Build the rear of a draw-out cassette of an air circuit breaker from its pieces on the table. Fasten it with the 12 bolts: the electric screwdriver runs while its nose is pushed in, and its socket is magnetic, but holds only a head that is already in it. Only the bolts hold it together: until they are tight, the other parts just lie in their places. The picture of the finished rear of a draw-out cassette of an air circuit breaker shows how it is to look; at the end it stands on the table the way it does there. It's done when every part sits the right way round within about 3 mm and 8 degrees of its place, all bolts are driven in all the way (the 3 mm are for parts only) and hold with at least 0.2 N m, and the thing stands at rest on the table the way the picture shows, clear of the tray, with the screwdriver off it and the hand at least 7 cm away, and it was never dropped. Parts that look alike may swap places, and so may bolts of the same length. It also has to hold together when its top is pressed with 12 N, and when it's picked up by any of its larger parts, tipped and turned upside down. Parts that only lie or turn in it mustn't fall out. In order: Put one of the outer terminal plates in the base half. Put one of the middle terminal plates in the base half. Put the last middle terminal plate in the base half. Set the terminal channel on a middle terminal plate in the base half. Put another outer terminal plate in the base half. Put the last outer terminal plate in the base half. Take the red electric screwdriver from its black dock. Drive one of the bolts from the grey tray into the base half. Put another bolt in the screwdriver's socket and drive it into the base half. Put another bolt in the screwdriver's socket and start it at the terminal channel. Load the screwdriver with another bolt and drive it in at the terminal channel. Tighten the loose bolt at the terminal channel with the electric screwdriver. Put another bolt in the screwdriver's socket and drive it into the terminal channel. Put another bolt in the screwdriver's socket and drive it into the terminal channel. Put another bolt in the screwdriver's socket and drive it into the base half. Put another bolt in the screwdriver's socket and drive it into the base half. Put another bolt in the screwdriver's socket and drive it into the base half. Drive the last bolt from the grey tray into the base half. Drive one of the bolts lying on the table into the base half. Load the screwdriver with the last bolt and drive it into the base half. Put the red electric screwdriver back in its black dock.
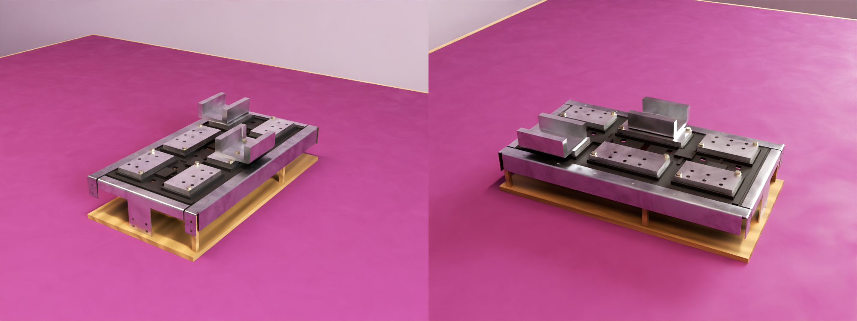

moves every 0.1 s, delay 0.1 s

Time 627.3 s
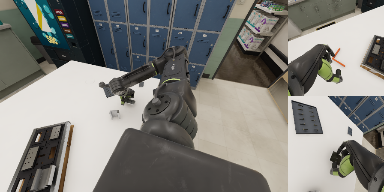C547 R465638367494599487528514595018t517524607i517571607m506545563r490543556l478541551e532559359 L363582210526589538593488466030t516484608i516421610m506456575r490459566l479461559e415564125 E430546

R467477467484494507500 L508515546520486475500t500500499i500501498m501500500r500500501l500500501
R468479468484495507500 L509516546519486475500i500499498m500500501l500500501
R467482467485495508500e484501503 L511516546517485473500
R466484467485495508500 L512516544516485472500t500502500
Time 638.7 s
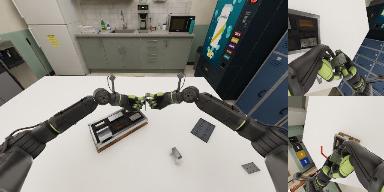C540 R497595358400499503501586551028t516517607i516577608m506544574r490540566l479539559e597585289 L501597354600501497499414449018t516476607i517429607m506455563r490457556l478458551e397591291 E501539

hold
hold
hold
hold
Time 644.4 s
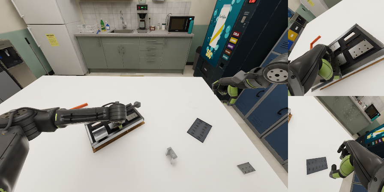C540 R581583341500600500485500599028t516517607i516577608m506544574r490540566l479539559e626560257 L460631344501600500557499418018t516476607i517430607m506455563r490457556l478458551e401574300 E501539

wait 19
Lt501484493
hold
hold
hold
hold
hold
L499499500
L499501500
L499503499501500499500
L499504499
L499504499501500499500
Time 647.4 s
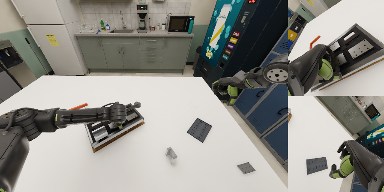C540 R581583341500600500485500599028t516517607i516577608m506544574r490540566l479539559e626560257 L460632344501600500557499418018t516476607i517429607m506455563r490457556l478458551e401574300 E501539

hold
hold
hold
hold
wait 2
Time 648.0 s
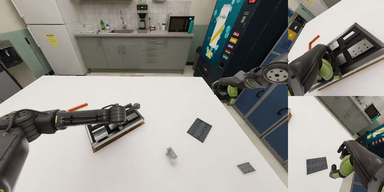C540 R581583341500600500485500599028t516517607i516577608m506544574r490540566l479539559e626560257 L460633344502600501557500418018t516476607i517429607m506455563r490457556l478458551e400575300 E501539

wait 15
L499499500
L499500500
L499501499
hold
hold
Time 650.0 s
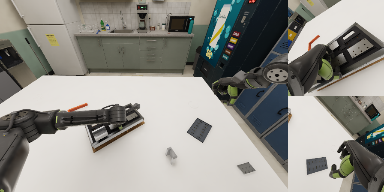C540 R581583341500600500485500599028t516517607i516577608m506544574r490540566l479539559e626560257 L460634344502600501557500418018t516476607i517429607m506455563r490457556l478458551e400575300 E501539

L499499499
hold
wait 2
Lt500490497i502510497
Lt500498500i500502500
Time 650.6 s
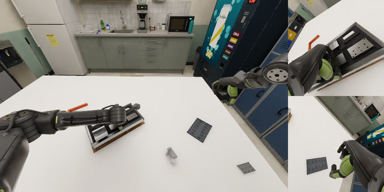C540 R581583341500600500485500599028t516517607i516577608m506544574r490540566l479539559e626560257 L460634344502600501557500418018t516476607i517429607m506455563r490457556l478458551e400575300 E501539

Lt500502500i500498500
Lt499504500i499496500
L499499499500500499500t500504500
Lm500500501r500500501
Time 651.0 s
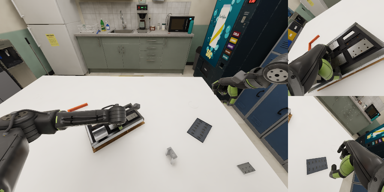C540 R581583341500600500485500599028t516517607i516577608m506544574r490540566l479539559e626560257 L460634344502600501557500418020t516477607i517428608m506455563r490457556l478458551e400575300 E501539

Lm500501505r500503503l500501501
Lm500502507r500502506l501502505
Lt500501499m500502508r500501504l500502504
Lm500500506r500500503
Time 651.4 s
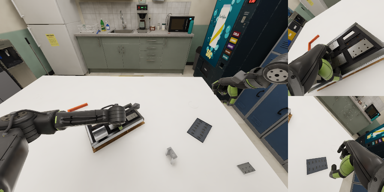C540 R581583341500600500485500599028t516517607i516577608m506544574r490540566l479539559e626560257 L460634344503600501557499418024t516480607i516426608m506456567r490460559l478459552e400575300 E501539

Lm500499504r500500502l501502503
Lm500499503
Lr500500502
Lr500500502l500500501
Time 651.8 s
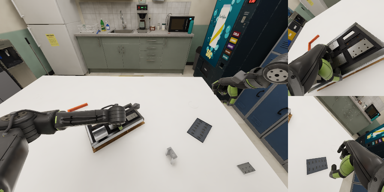C540 R581583341500600500485500599028t516517607i516577608m506544574r490540566l479539559e626560257 L460634344503600501557499418024t516481606i516426608m506456574r490460563l479462557e400575300 E501539

Lr500500502
Lr500500502l500499501
Lr500500502
Ll500499501
hold
Ll500500501
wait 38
L499498499
L498493500
